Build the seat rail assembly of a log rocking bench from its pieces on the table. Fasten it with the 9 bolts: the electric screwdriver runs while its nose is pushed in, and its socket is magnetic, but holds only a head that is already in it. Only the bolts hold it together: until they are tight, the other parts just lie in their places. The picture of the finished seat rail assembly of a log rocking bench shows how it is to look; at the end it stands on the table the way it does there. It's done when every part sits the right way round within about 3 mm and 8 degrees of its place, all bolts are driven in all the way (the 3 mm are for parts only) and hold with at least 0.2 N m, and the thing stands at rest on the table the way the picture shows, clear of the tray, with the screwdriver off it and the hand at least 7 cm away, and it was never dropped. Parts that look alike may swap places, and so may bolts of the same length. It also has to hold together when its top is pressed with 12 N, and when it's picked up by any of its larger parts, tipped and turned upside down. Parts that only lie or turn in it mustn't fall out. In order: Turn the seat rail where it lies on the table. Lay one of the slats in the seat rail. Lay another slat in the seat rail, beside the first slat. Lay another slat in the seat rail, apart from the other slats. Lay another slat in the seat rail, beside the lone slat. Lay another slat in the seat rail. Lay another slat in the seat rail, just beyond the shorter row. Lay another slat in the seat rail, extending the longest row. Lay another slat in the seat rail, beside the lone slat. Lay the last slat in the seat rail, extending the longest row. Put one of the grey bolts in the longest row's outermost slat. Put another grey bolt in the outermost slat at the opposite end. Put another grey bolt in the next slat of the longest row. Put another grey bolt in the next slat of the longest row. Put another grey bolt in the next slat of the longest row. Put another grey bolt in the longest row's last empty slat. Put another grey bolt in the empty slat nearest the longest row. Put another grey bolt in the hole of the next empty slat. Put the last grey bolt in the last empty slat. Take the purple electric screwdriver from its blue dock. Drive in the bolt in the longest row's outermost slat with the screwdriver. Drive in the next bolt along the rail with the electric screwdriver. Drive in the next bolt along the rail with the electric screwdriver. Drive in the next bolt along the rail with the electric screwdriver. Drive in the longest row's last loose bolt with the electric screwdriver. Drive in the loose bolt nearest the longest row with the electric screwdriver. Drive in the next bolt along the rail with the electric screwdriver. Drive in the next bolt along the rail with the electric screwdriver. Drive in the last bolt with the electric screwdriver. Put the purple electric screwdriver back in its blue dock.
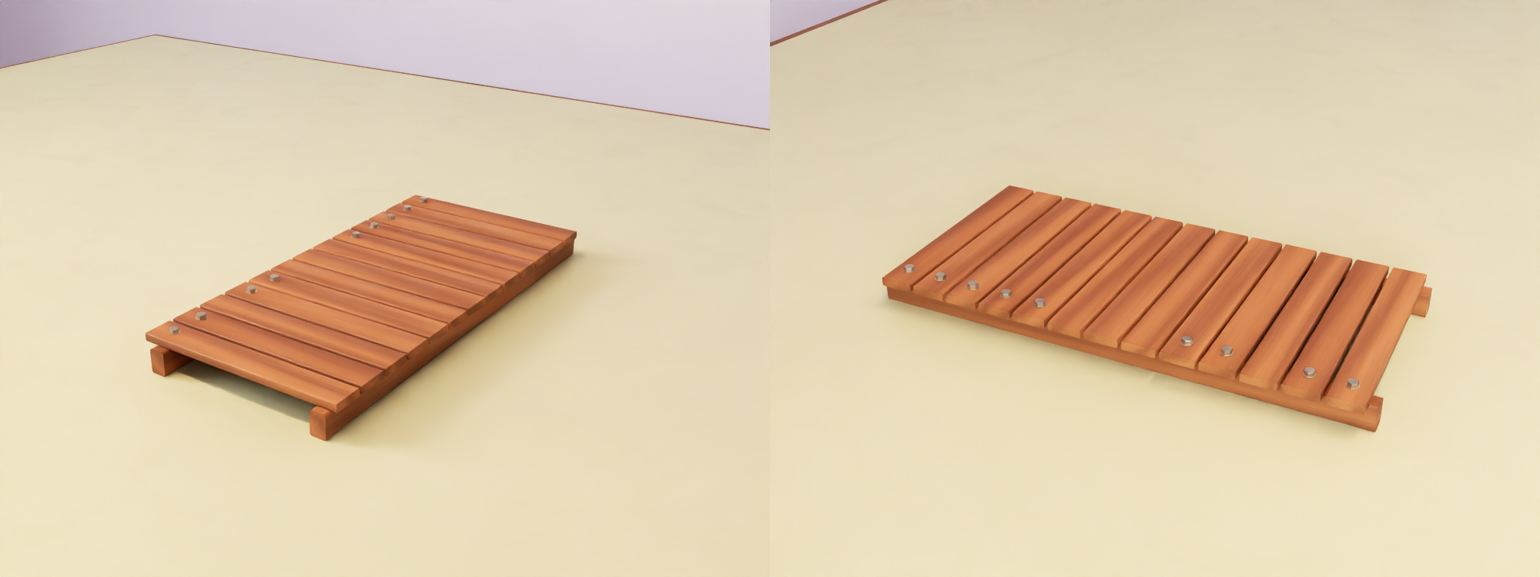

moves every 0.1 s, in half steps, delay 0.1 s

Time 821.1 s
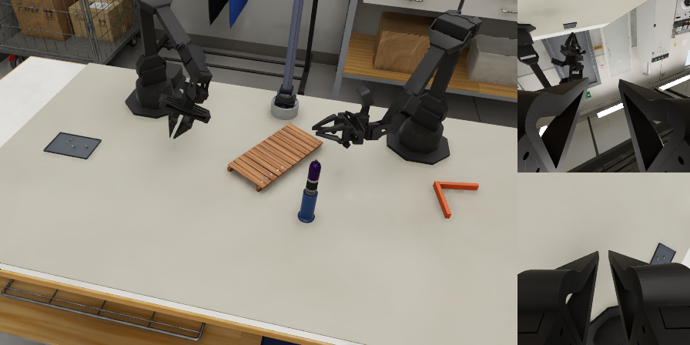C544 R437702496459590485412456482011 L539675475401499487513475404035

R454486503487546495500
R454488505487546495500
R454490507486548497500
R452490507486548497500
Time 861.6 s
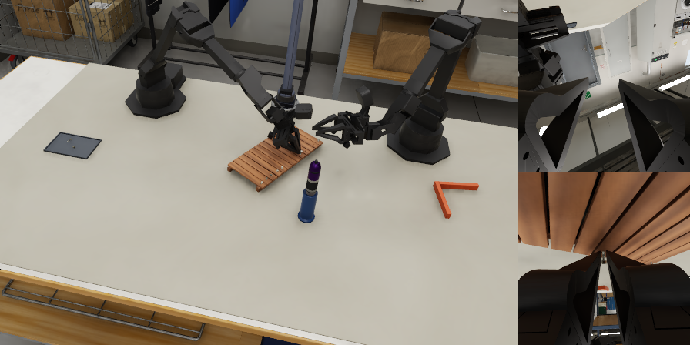C544 R537716499561578486519503598006 L539675475401499487513475404035

hold
hold
hold
hold
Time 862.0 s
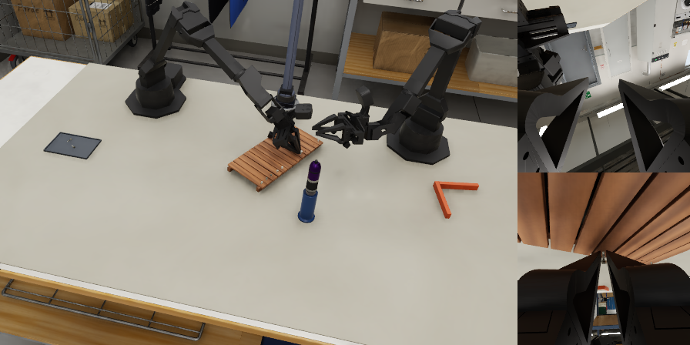C544 R537716499561578486519502598006 L539675475401499487513475404035

hold
hold
hold
hold
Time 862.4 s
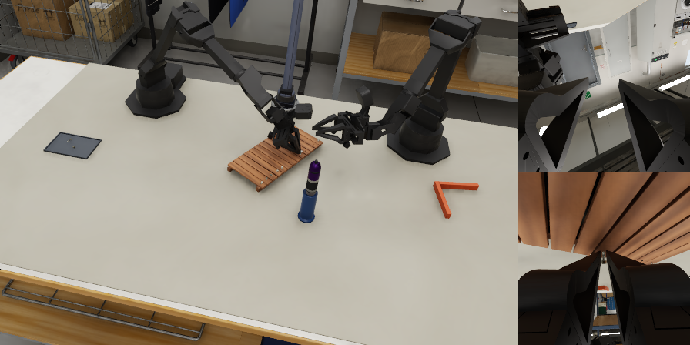C544 R537716499561578486519502598006 L539675475401499487513475404035

hold
hold
hold
hold
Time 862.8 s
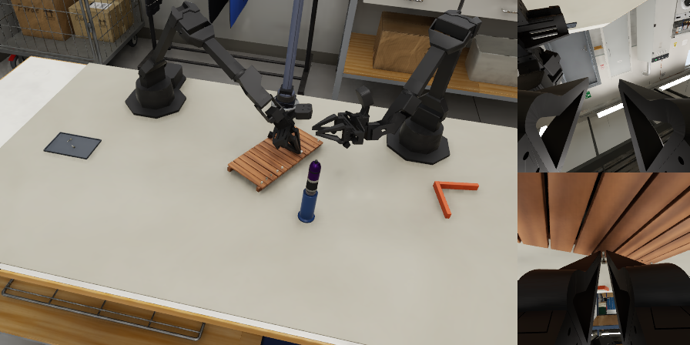C544 R537716499561578486519502598006 L539675475401499487513475404035

hold
hold
hold
hold
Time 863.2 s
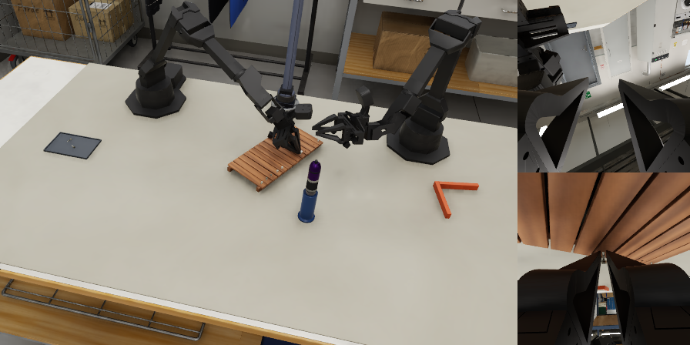C544 R537716499561578486519502598006 L539675475401499487513475404035

hold
R502492496
hold
hold
